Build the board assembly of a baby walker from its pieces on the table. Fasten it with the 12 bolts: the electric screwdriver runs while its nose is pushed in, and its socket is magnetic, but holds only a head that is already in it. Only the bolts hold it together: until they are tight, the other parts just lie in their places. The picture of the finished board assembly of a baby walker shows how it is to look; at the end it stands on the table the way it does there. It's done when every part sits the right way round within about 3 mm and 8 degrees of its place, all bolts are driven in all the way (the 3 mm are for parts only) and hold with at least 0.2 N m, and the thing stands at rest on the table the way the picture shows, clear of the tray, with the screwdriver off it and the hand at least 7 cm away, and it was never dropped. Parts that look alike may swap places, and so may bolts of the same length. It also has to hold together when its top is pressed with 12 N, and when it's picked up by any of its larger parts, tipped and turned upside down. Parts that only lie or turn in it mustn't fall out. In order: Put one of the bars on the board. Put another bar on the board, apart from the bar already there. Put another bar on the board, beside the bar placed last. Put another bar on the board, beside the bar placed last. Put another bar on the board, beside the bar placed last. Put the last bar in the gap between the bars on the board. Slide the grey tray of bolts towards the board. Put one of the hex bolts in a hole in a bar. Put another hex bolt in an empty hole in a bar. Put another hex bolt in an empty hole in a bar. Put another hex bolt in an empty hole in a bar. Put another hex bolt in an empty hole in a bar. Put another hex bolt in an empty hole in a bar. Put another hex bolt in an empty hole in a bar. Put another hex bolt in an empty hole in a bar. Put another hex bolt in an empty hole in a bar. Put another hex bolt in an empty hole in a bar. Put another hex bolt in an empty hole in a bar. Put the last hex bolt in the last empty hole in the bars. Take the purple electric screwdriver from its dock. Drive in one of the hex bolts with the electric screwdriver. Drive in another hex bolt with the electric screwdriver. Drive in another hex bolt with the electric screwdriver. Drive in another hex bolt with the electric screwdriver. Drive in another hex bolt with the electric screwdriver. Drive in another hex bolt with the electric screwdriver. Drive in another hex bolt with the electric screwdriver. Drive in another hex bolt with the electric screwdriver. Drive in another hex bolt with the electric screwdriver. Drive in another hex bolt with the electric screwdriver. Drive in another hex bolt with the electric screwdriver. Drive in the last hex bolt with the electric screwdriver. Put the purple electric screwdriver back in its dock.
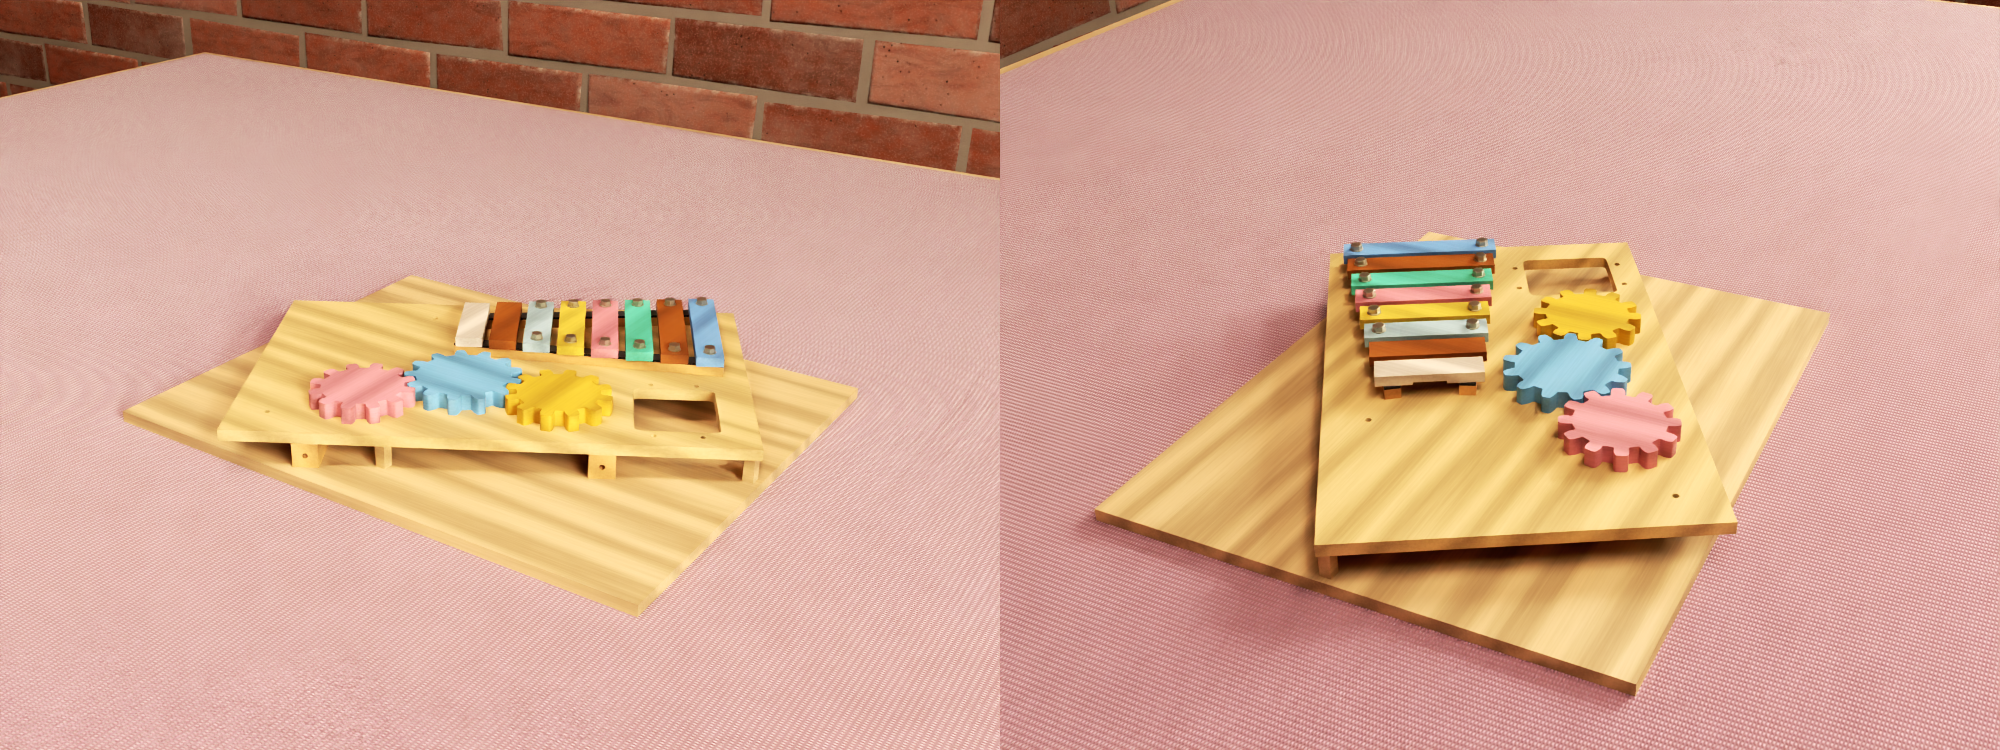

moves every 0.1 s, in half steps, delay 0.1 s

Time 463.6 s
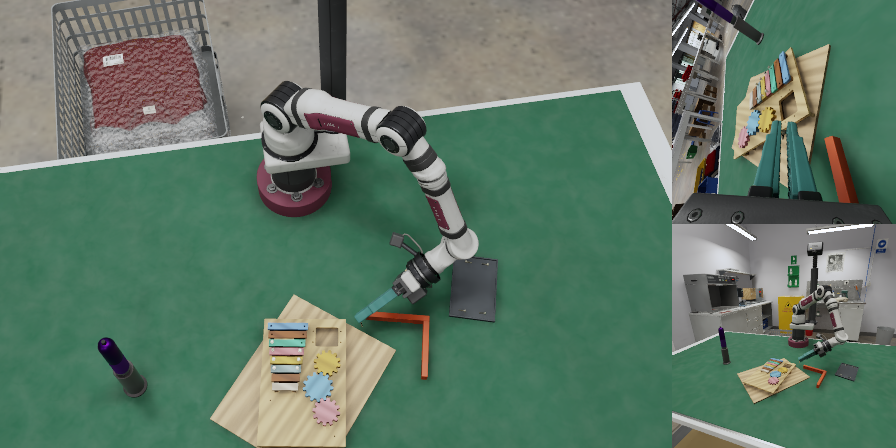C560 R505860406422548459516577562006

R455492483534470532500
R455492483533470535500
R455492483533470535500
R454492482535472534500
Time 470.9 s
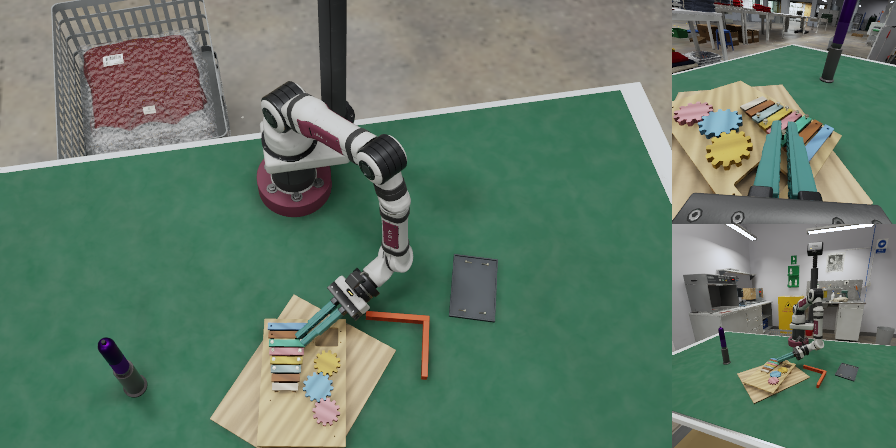C560 R477863396424531443440499580006

R500508500
R500508500
hold
hold
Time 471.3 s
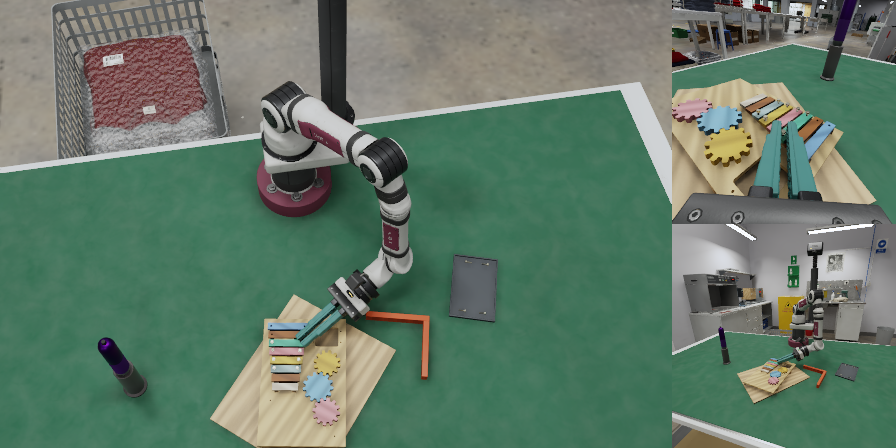C560 R477864396424530443440500580006

hold
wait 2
R500502500502500499514
R500502500502500499507
hold
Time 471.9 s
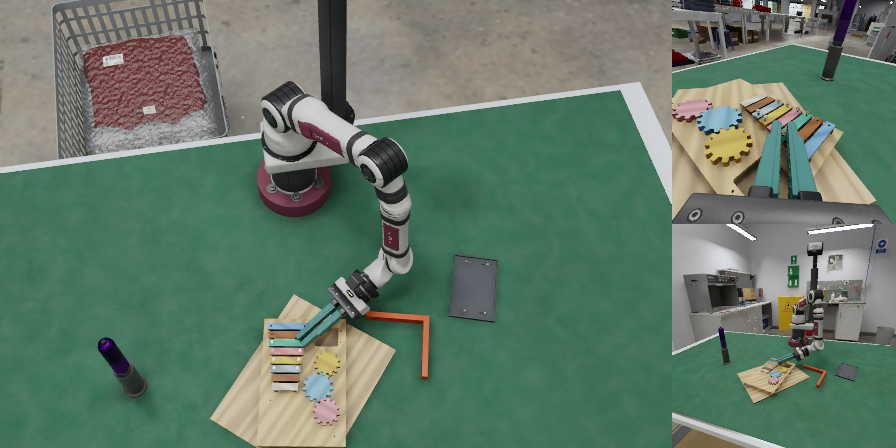C560 R477864396424531443440499580010

hold
hold
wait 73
R500496500
R501484502
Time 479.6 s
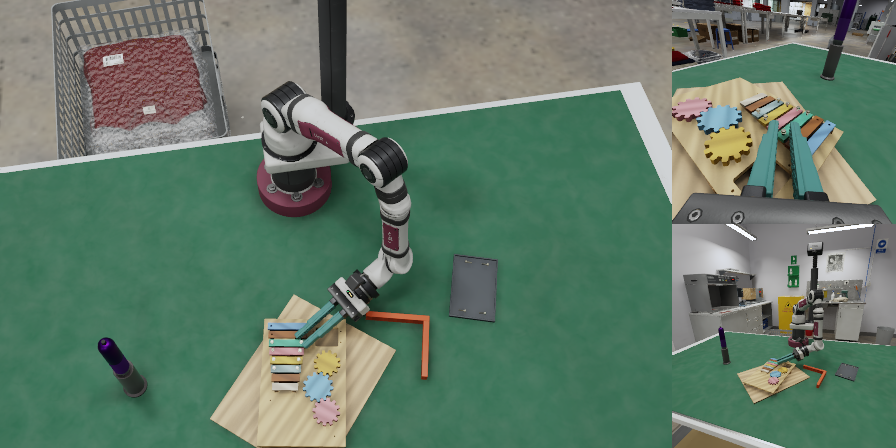C560 R477864396424531443440499580013

R511476504501502494497
R535482517504508485506
R560492531507516475500
R580502541509520468500
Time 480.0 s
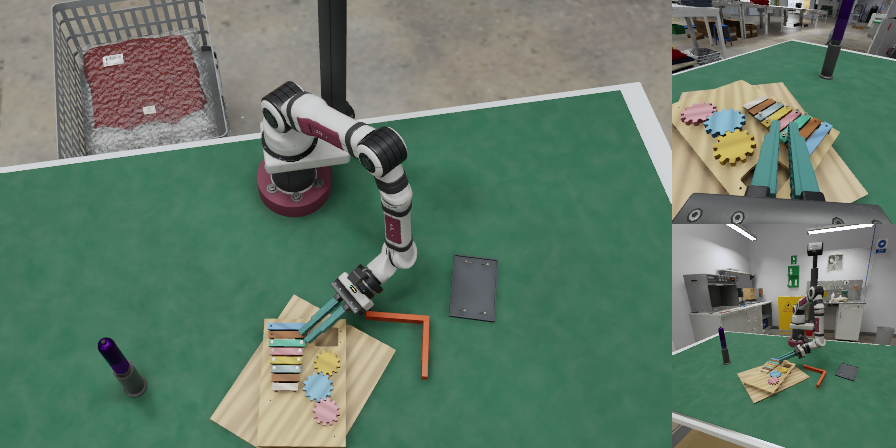C560 R481861398425536445441502581009

R590510545510522463500
R596514549510522460500
R599516554512522459500
R596514553512524459500
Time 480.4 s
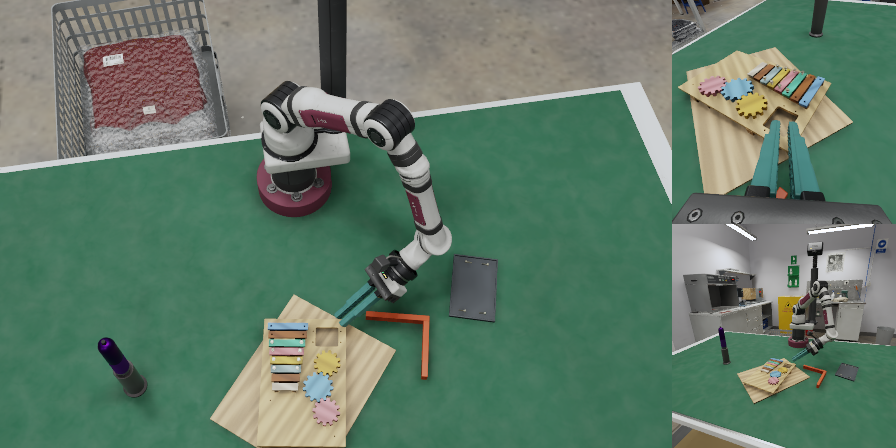C560 R500862407430558459456510589009

R596514553511524457500
R598514555511522457500
R598512555512522459500
R599512556514522458500
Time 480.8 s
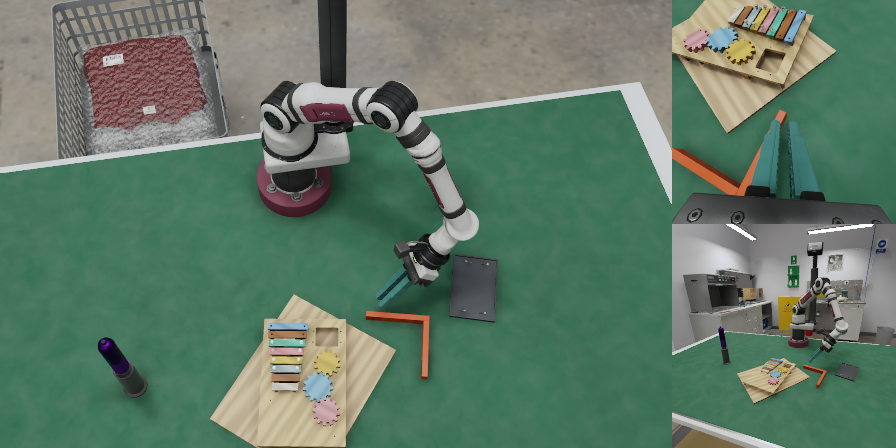C560 R521865419445579474475514596009

R597512558514522458500
R598510559512524459500
R597510560512524459500
R598508559512522456500
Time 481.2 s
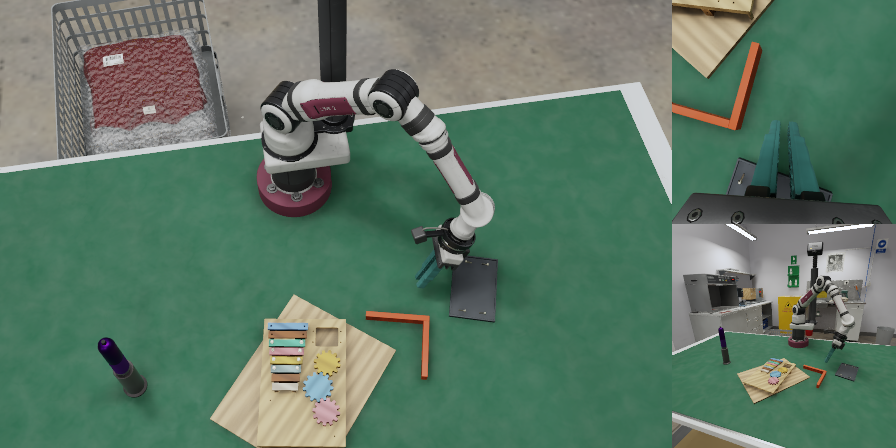C560 R542867431468594488495511599009

R593508556512522459500
R578512549509518466500
R557518537508514474500
R533522521505508484500
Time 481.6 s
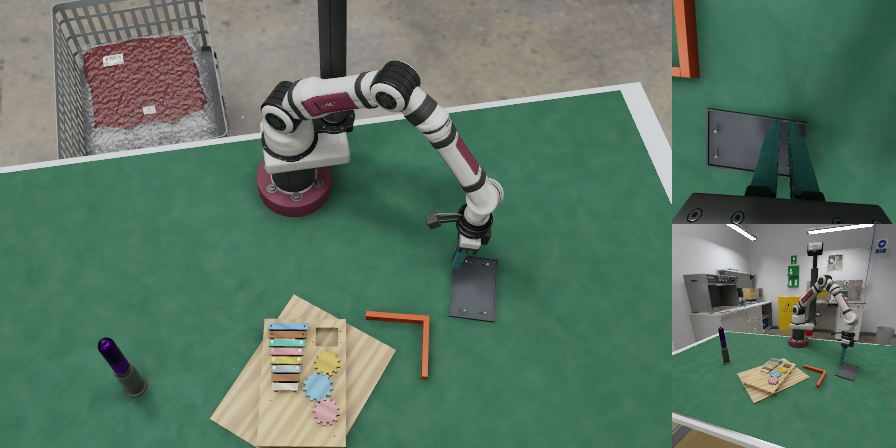C560 R561869443493600498512503599009

R510522507
R501514502
hold
hold
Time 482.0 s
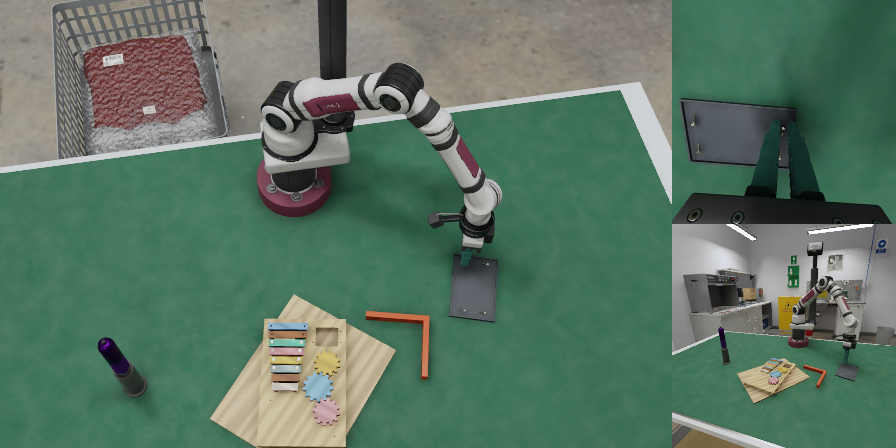C560 R565873446500600500515500599009

hold
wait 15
R500502500
R500504500
R500506500
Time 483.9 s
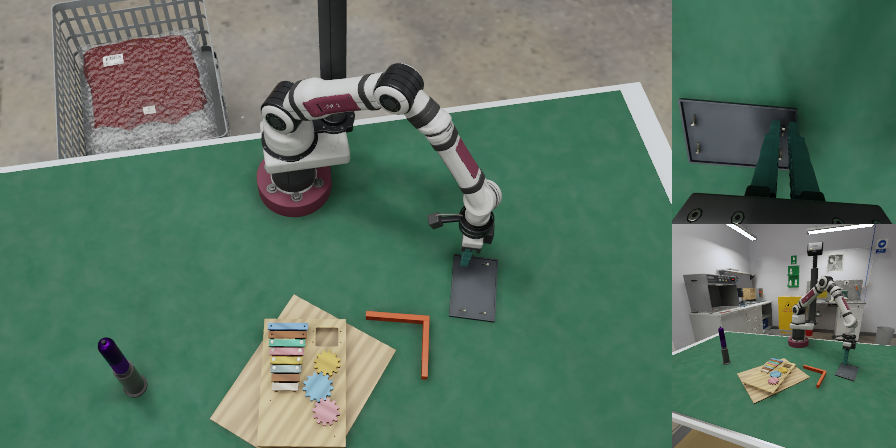C560 R565873446500600500515500599009

R500506500
R500506500
R500502500500500500497
hold
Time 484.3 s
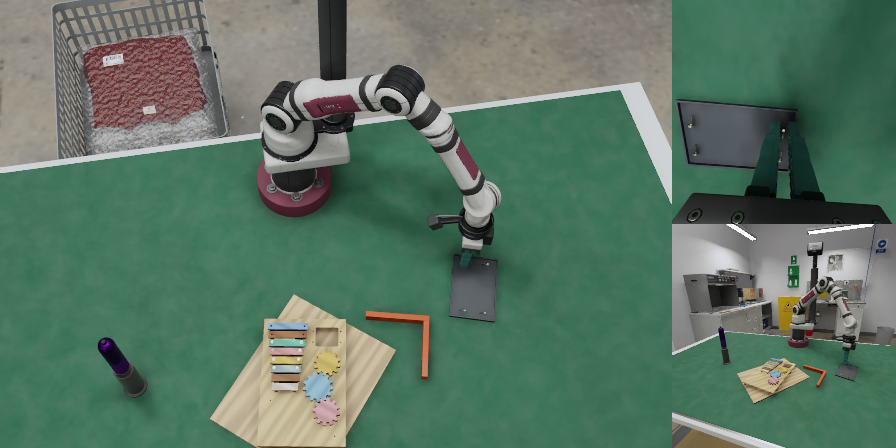C560 R565874446500600500515500599009

hold
hold
hold
R500502497
R501502494
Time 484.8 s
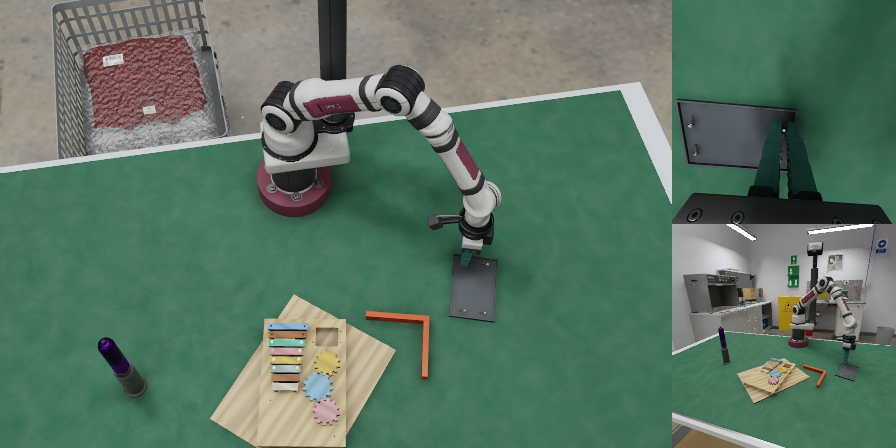C560 R565874446501600500515500599006

R500502493500500500497
R501502492
R501502494
R500504497500500500515
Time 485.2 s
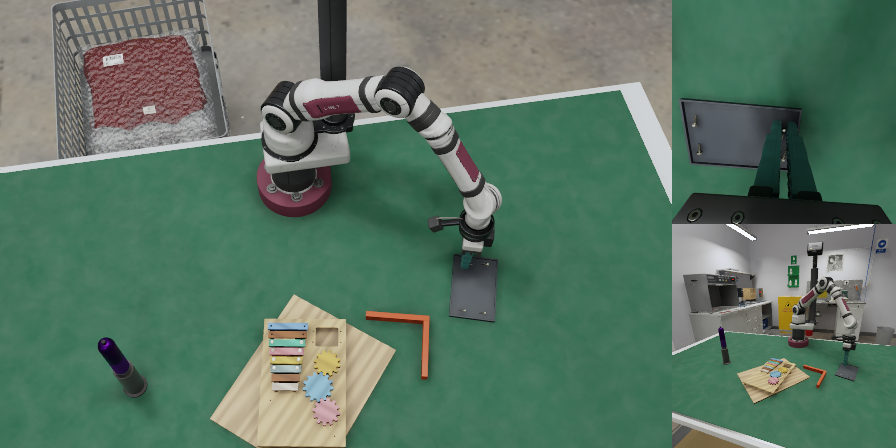C560 R566874444501600500515500599006

R500502500500500500509
hold
hold
hold
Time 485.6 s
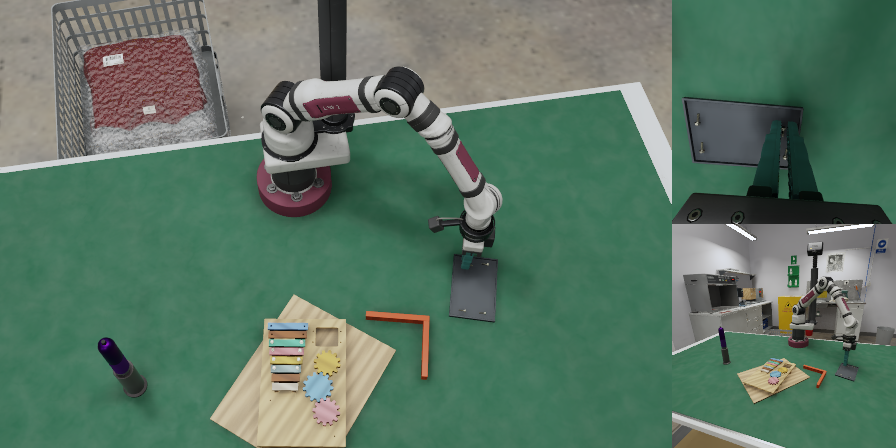C560 R566874444501600500515500599009

hold
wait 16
R500492500500500500521
R500480500
R498472501
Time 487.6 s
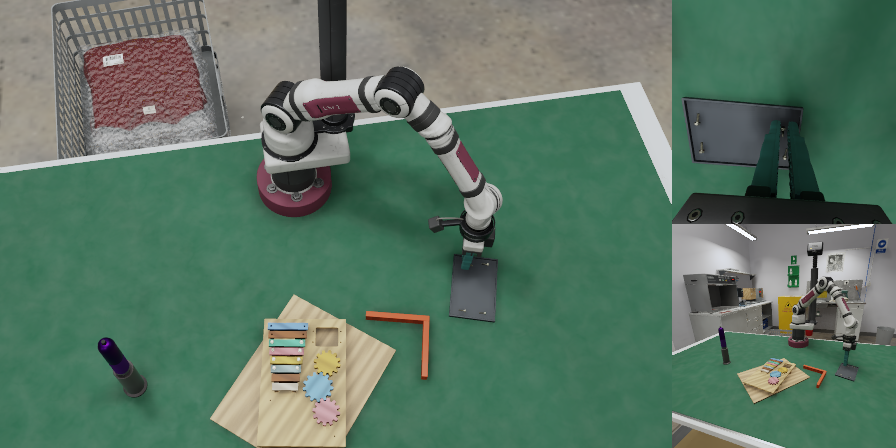C560 R566873444501600500515500599009

R498472501
R500480500
hold
hold
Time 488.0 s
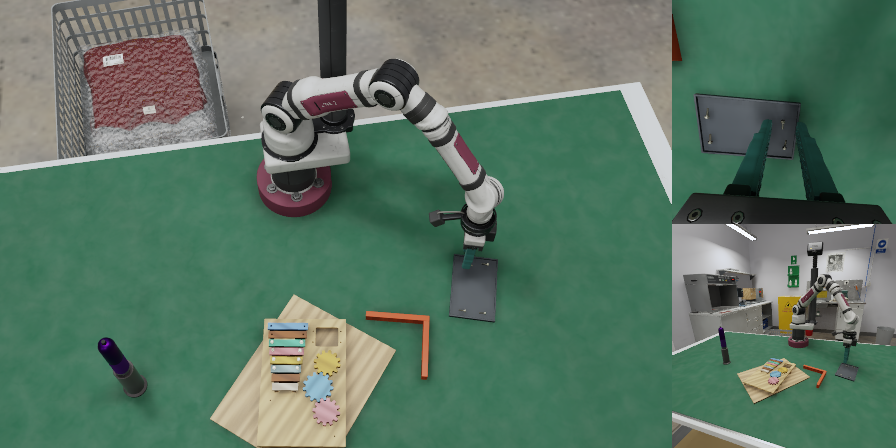C560 R566868444501600500515500599030

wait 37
R500500500500500500496
R500506500500498493500
R500514500499492481500
R499520498497492480496
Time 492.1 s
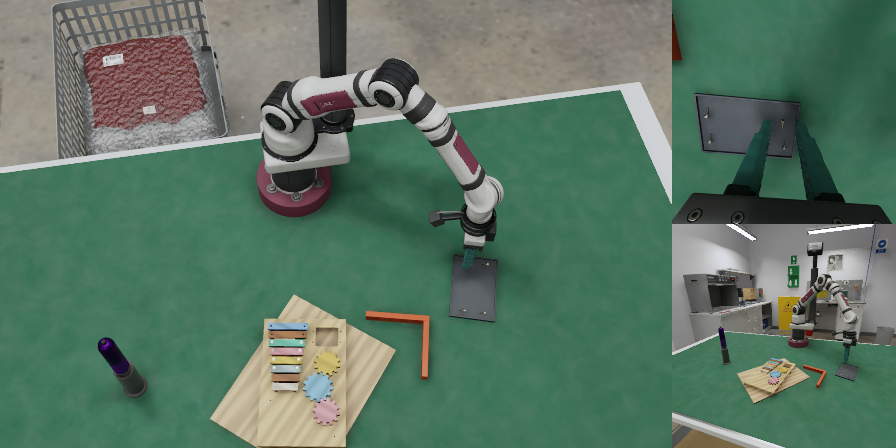C560 R566868444503600500515500599026

R499522498
R499518498500500497496
hold
R500500500500500500496
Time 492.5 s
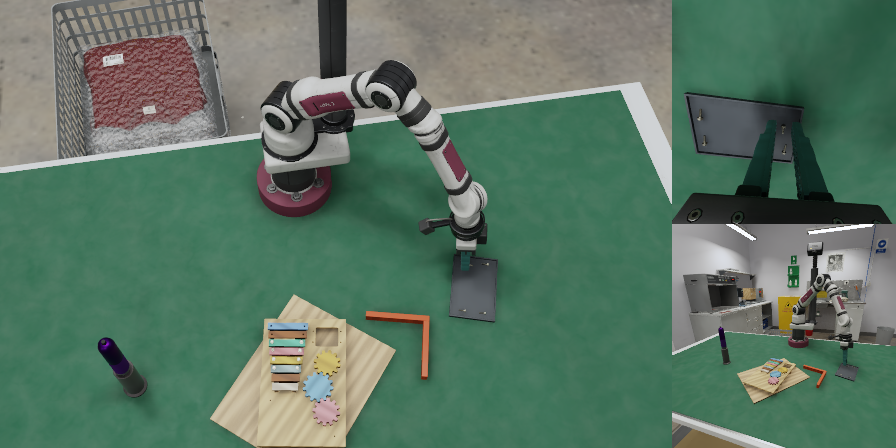C560 R565873444512599499511499599018

hold
R500500500500500500496
hold
hold
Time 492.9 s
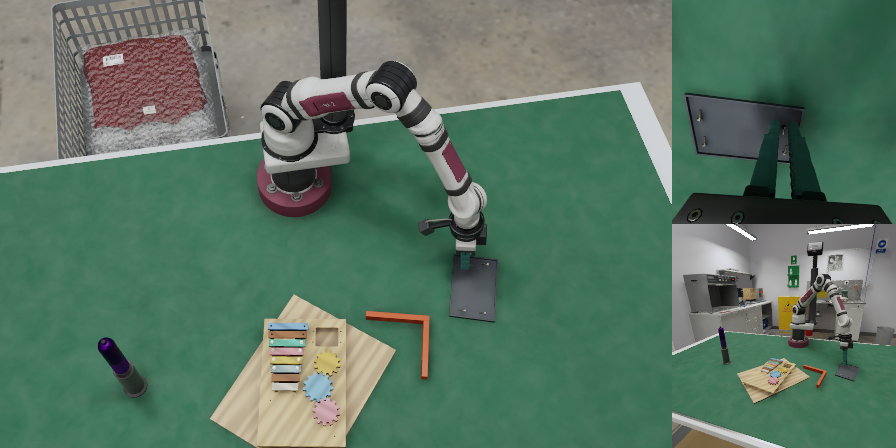C560 R565873444512599499511499599010

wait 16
R500502500
R500506500
R500508500
R500510500
R500510500
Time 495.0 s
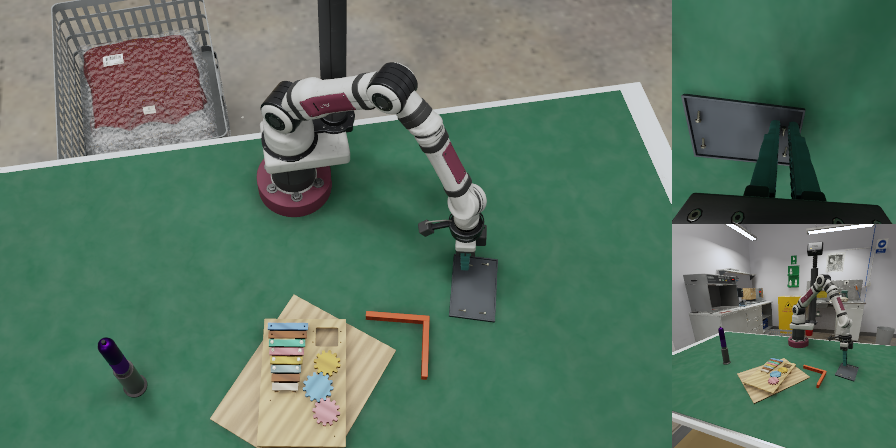C560 R565874444512599499511499599010

R500508500
hold
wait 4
R500502500500500500490
hold
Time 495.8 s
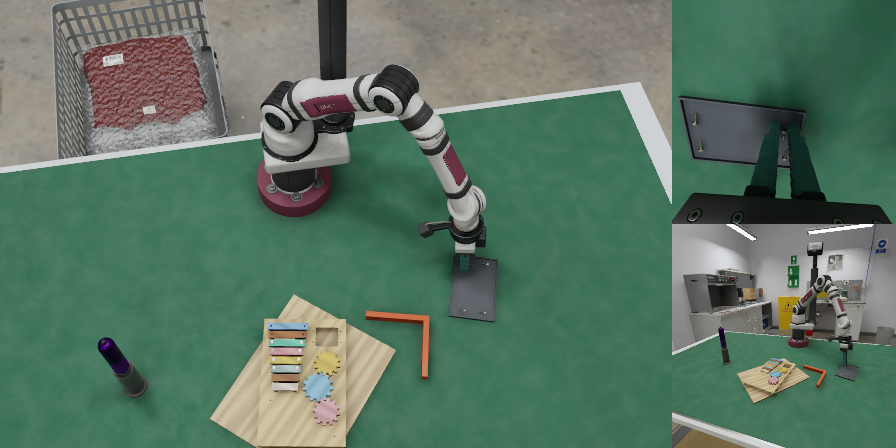C560 R565875444512599499511499599010

hold
hold
hold
hold
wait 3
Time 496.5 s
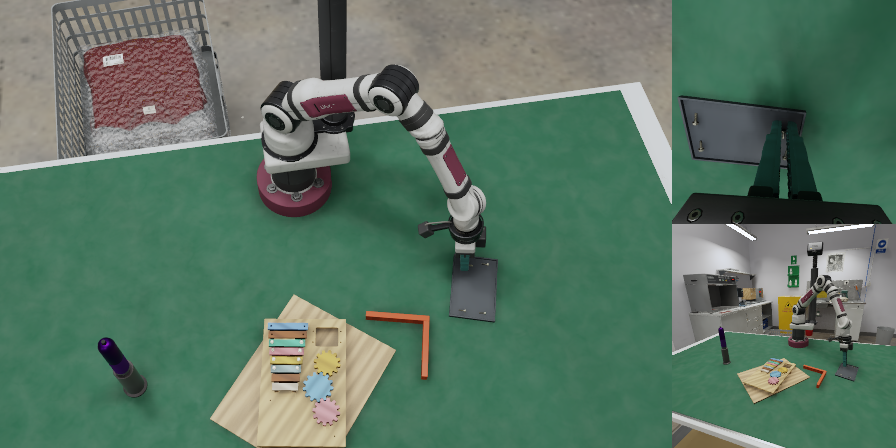C560 R565875444512599499511499599006

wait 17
R498494501
R497480500
R483468490498496507500
R459462478495492516500
R434464464492490526500
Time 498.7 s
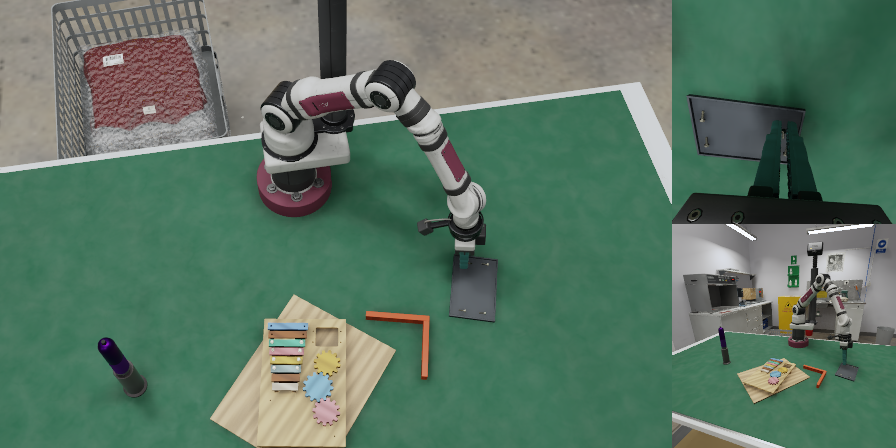C560 R564871443511599499510500600006

R416468453491486534500
R405472448488484541500
R400476449486484542500
R396478450486484542500
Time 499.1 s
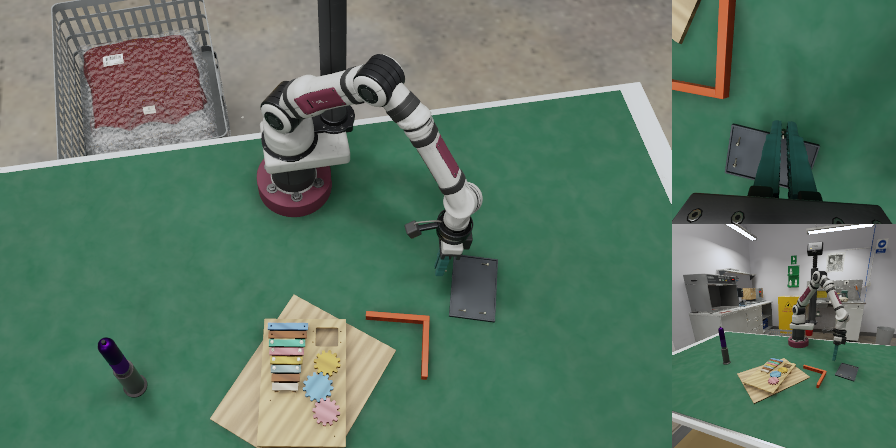C560 R547864434489599492499508600006

R394480451486484542500
R394482451485482541500
R393484452485482541500
R394484454486484542500
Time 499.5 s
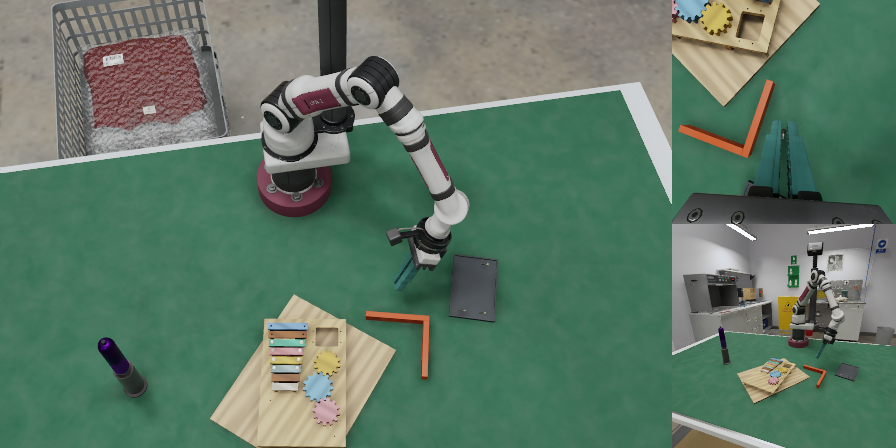C560 R524860423463591481484514598006

R395484456486484542500
R394484457485482543500
R395486458485482543500
R394488461486482542500
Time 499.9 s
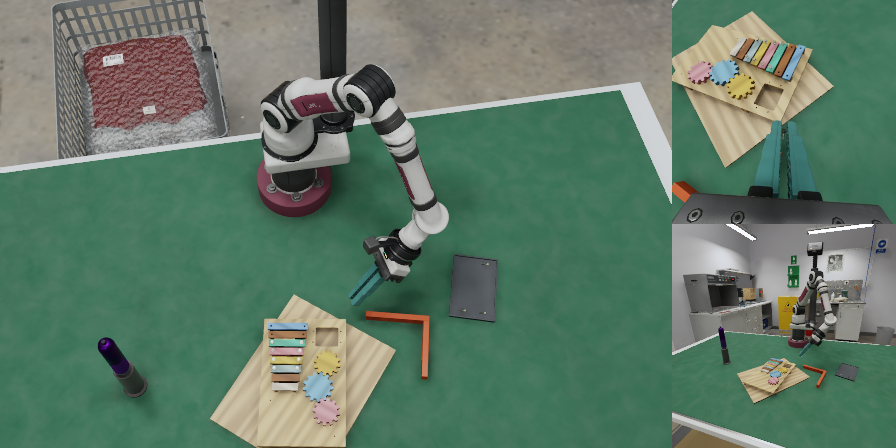C560 R501857414442574467467516593006

R394490461486482542500
R397494464486482542500
R397500469486482542500
R409508475487484537500
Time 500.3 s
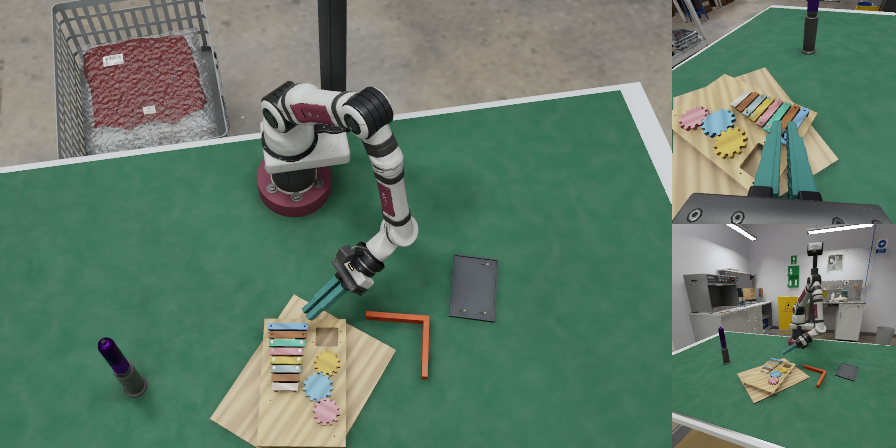C560 R478855405428550453451511587006

R431520481489486528500
R459528488493490518500
R482528496
R494520499500500503500
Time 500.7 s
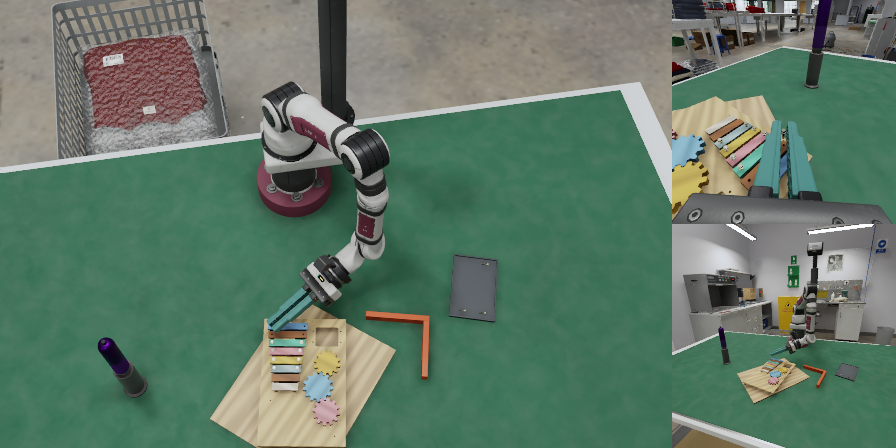C560 R463858401424530443441506581006

R498510501
hold
hold
hold
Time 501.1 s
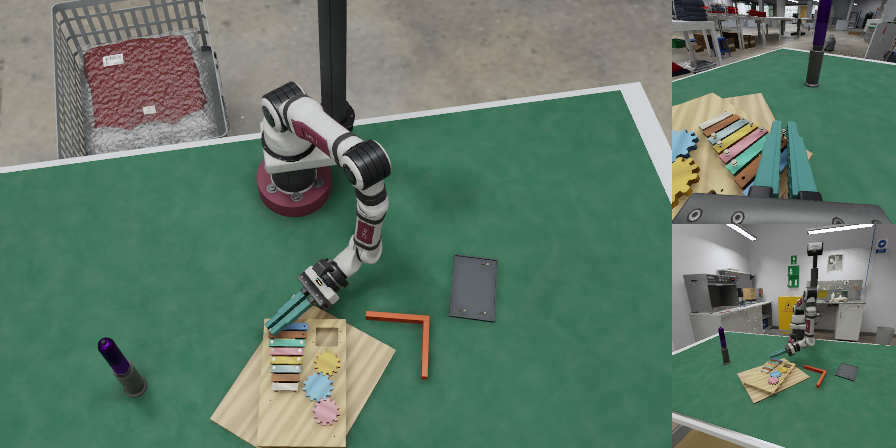C560 R462861401424529442441505581006

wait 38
R502504499
R502506499497500500500
R500506500
hold
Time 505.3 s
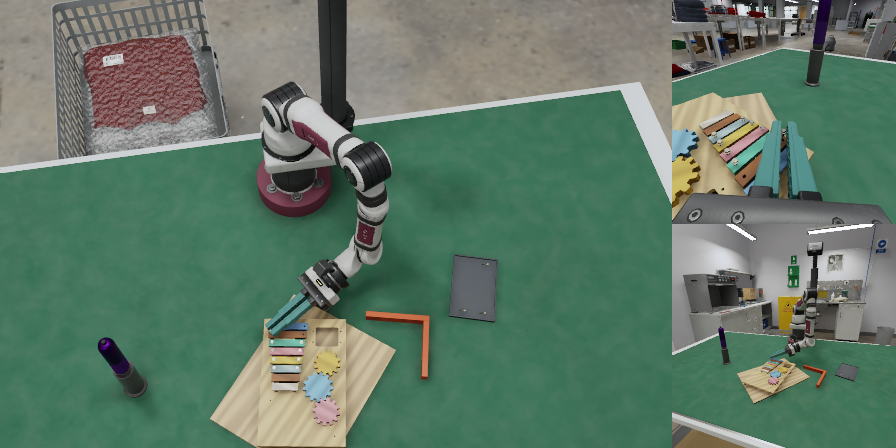C560 R462862401424529442441506581006

R500500500
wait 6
R500502500
R500506500
R500508500
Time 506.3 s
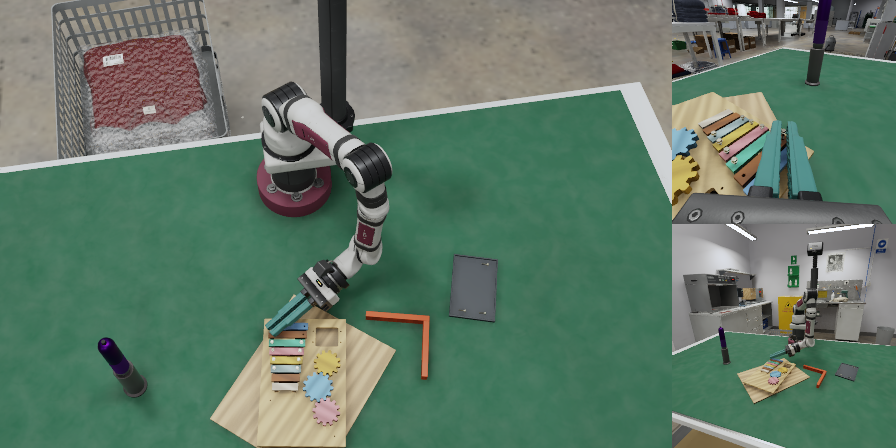C560 R462862401424529442441506581006

R500508500
R500508500
R500506500
R500504500
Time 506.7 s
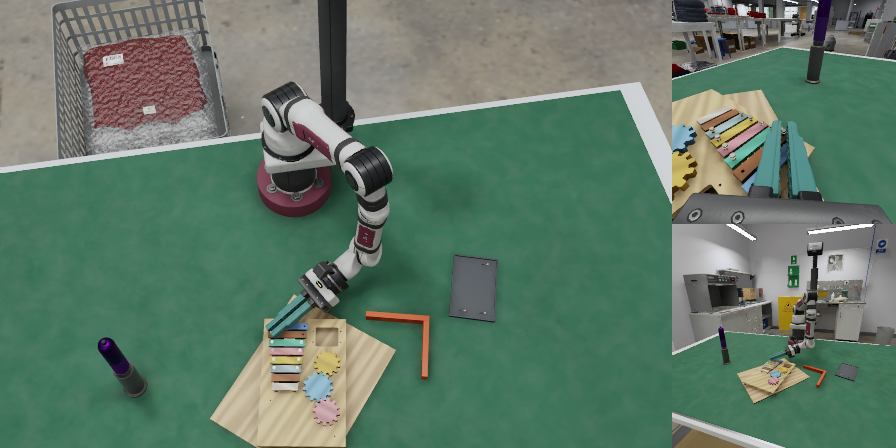C560 R462864401424529442441506581006

hold
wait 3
R500502500500500500514
R500502500500500500507
hold
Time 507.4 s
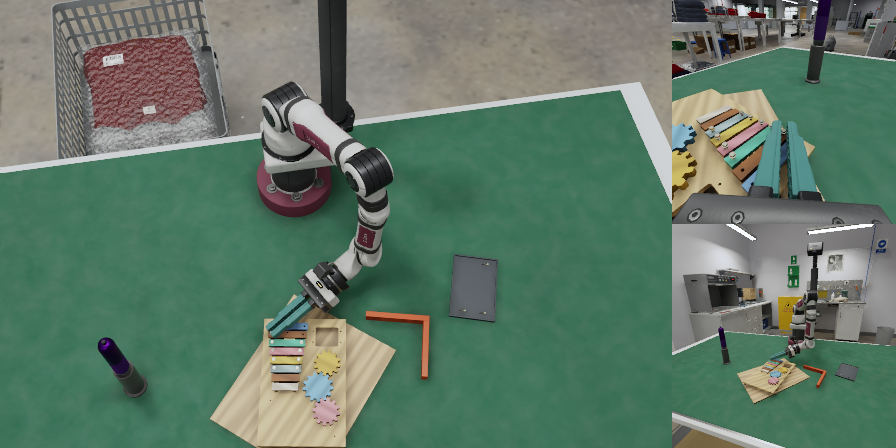C560 R462864401424528442441507581006

hold
hold
hold
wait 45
R500494500
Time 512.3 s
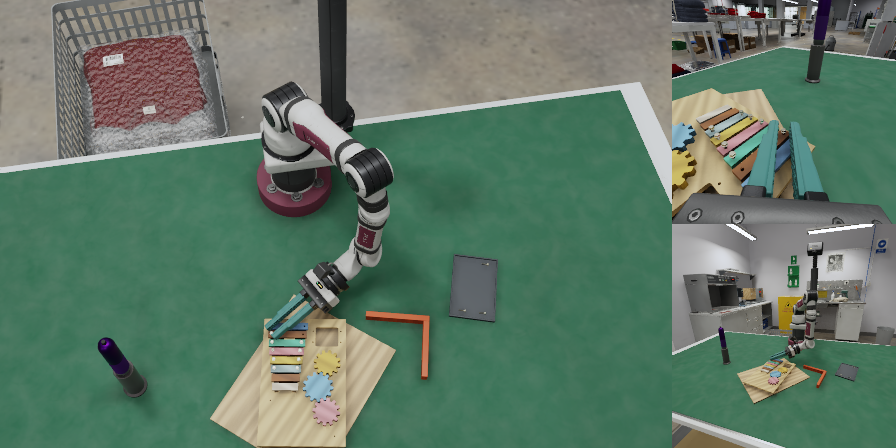C560 R462865401424528442441507581013

R500480500499500498500
R505468504492504493497
R514460512480514483506
R519460519468522474500
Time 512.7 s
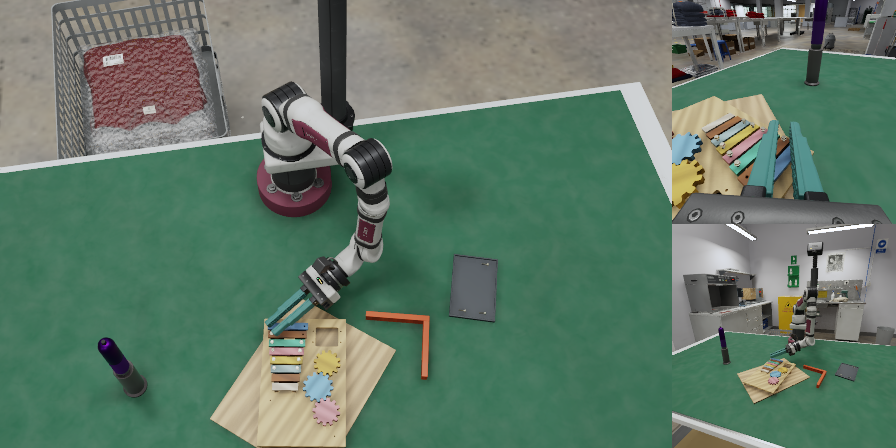C560 R463860401424529443444513582013

R521470522463526470500
R521478522463526470500
R521484522463528470500
R520488520465530469500
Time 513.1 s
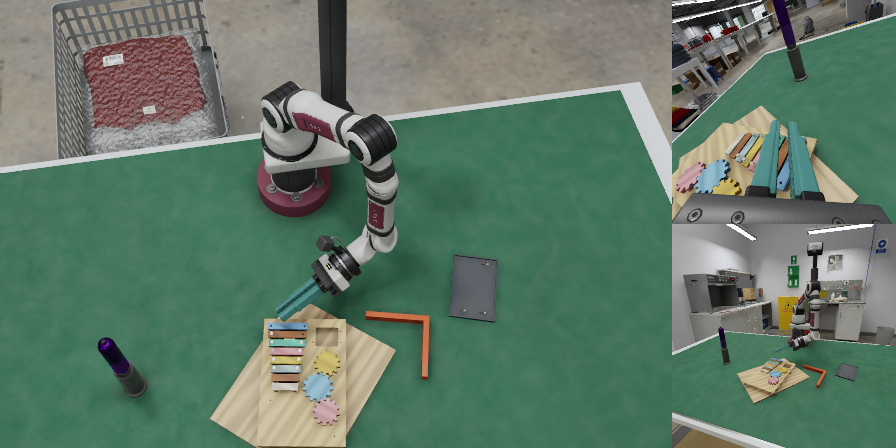C560 R468854406421532449465545582009

R521492519463530467500
R521496519465530469500
R524498519466530471500
R525500517465530469500
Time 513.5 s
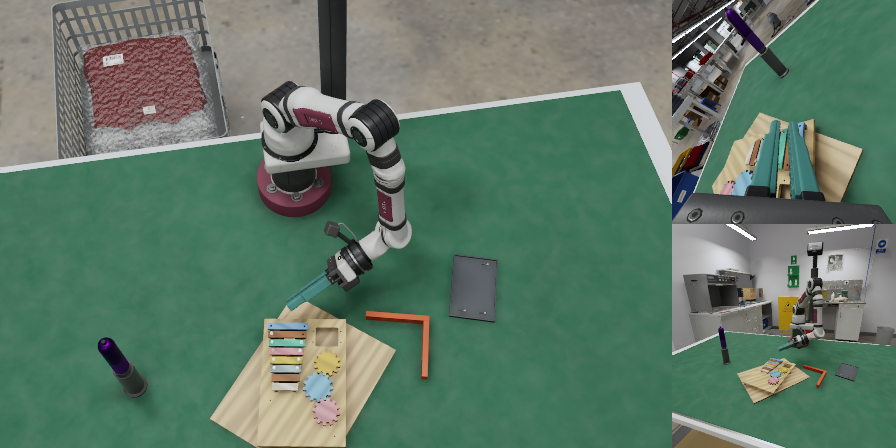C560 R473852411418539457496571570009

R525504517465532469500
R527506517467532469500
R530506517469532471500
R532508516469534471500
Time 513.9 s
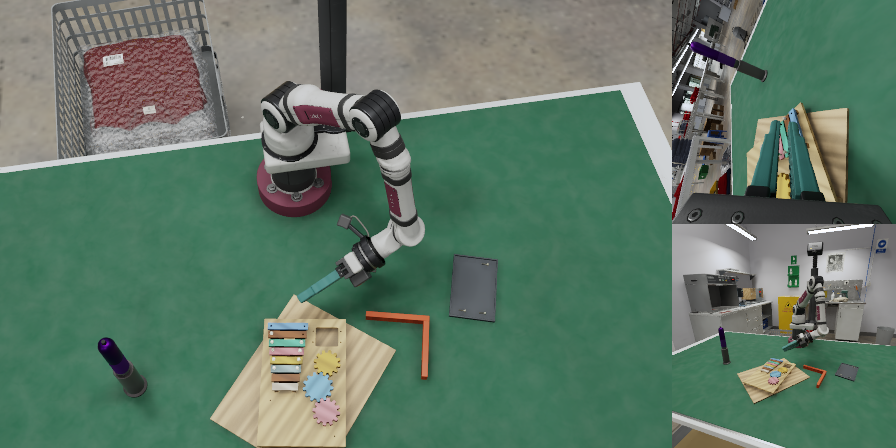C560 R479853414419547465529584546009

R535510514470536470500
R537512513470536470500
R539514513471536471500
R544516512471536471500
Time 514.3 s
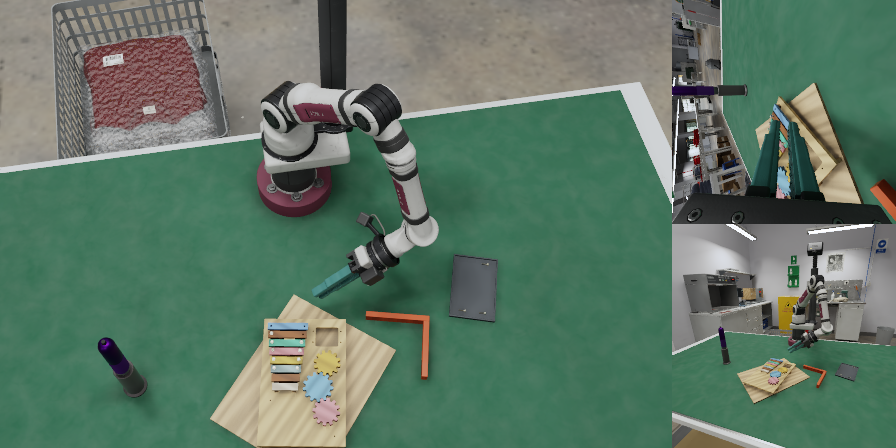C560 R487855418422557474555582515009

R547516510471538471500
R550516510471538471500
R552516509474540472500
R554514510476540471500
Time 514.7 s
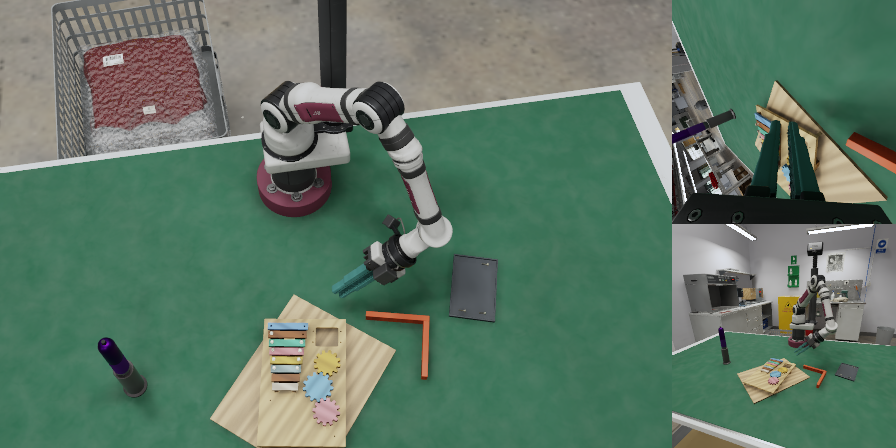C560 R498859420429568482570568480009

R558516507476540471500
R564516505477542472500
R567516503478544474500
R571516502480544473500
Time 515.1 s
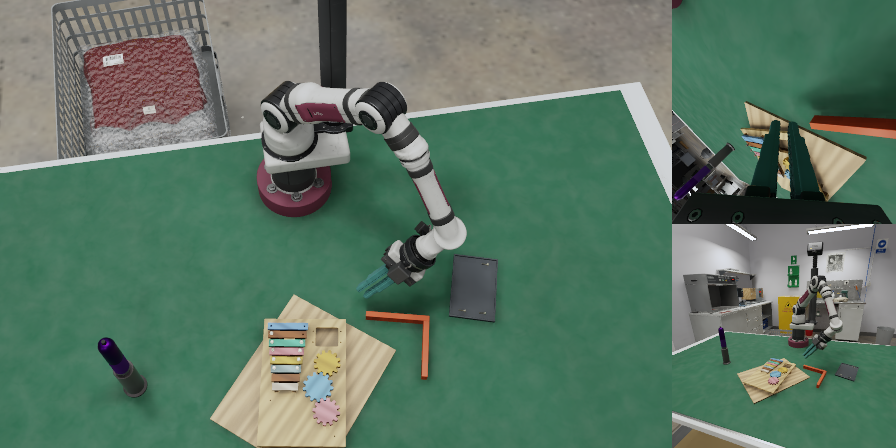C560 R511862421439579489570547446009

R574516500481544471500
R576516499481544471500
R579516496481544471500
R582516494484544472500
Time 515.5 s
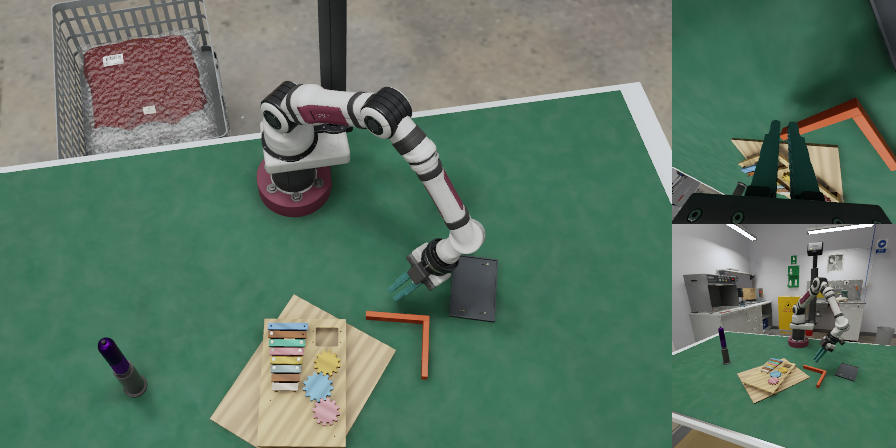C560 R528865421454588495554524419009

R586514492486546471500
R592512490487546469500
R597510486490546470500
R601510485492544469500
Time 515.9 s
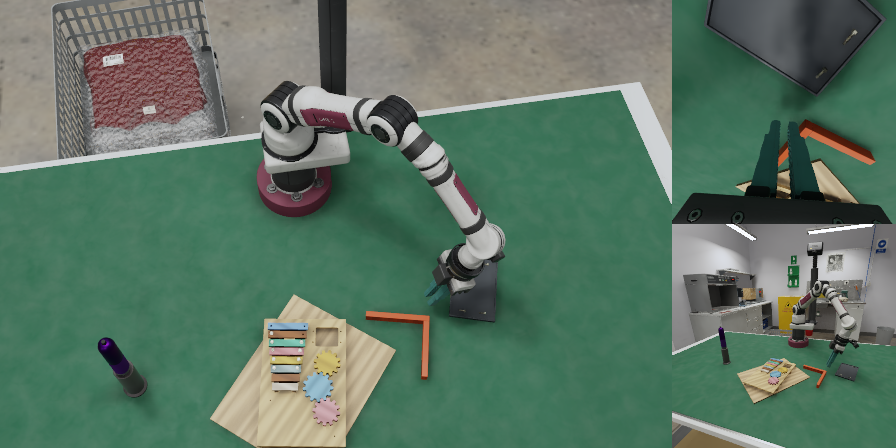C560 R547867419472596499526507404009

R603508481492544469500
R597508480493540470500
R584510483495534474500
R565516487497524480500
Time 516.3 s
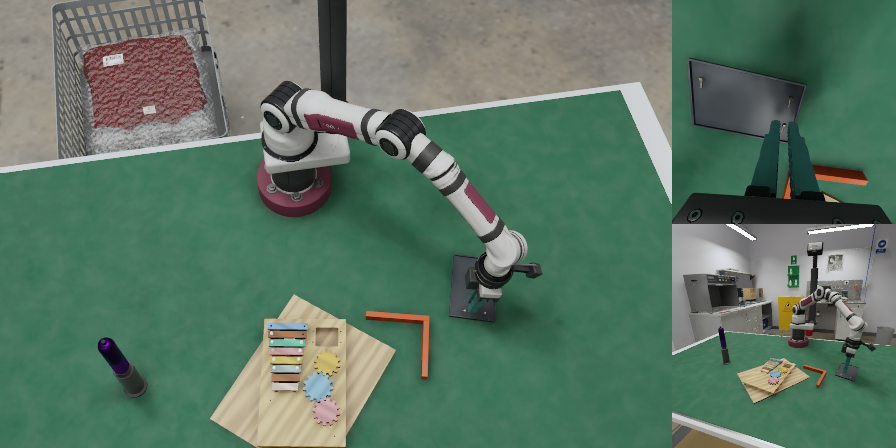C560 R568869416492600500494500400009

R537522493498512487500
R512522496
R502514499
hold
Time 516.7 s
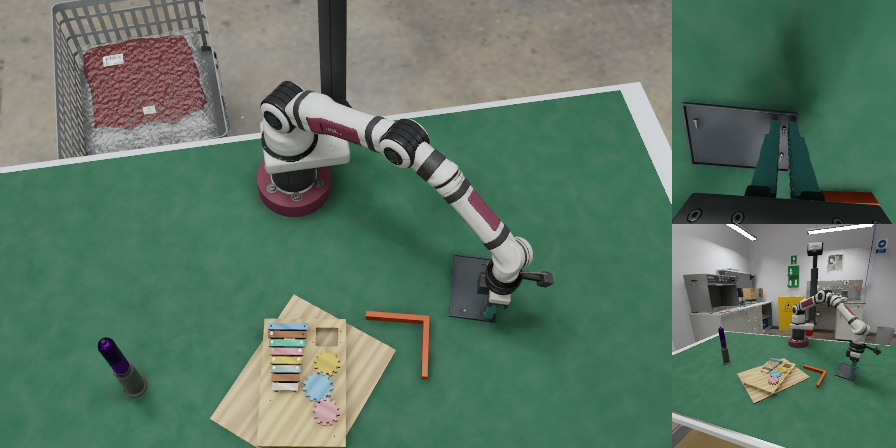C560 R575873414499600500486500401009

hold
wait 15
R500502500
R500504500
R500506500
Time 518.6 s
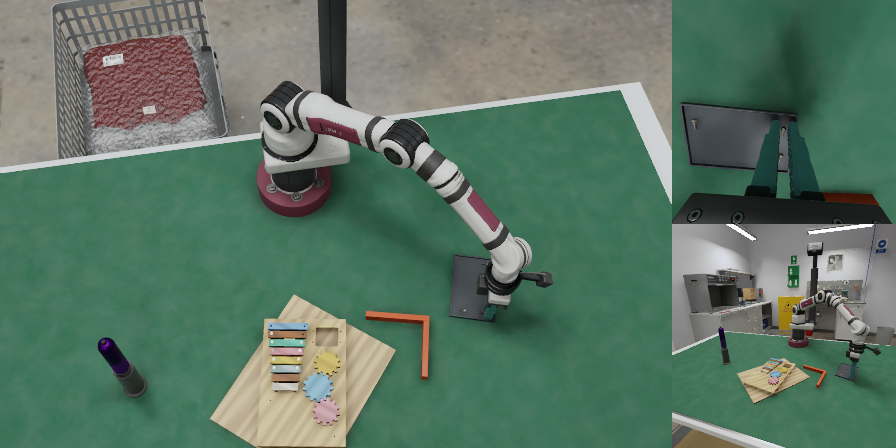C560 R575873414499600500486500401009

R500506500
R500504500
R500502500500500500497
hold
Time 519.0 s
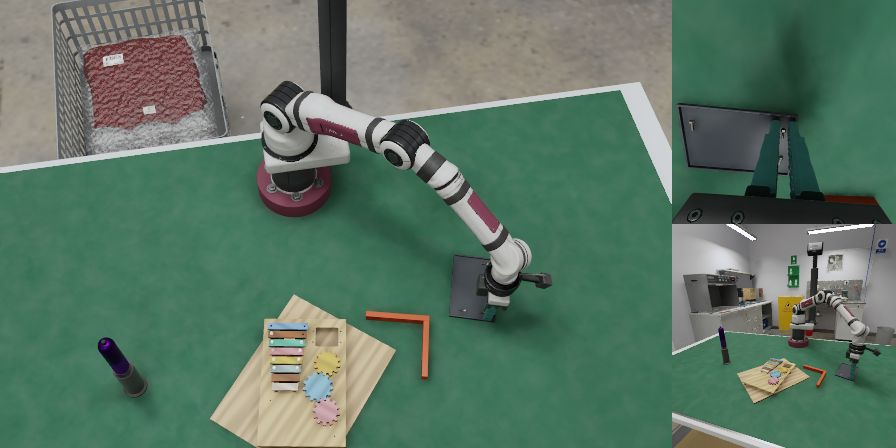C560 R575874414499600500486500401009

hold
hold
hold
R500502503
R502502506
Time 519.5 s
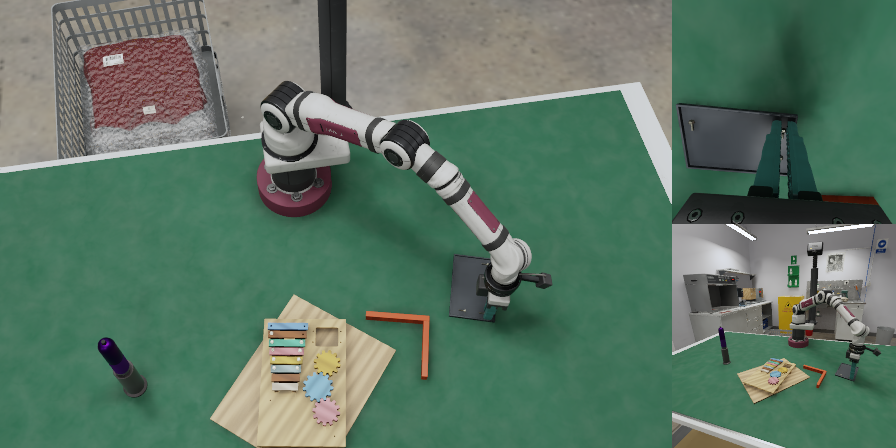C560 R575874414499600500486500401006

R503502508
R503502508
R502502506
R500502503500500500504
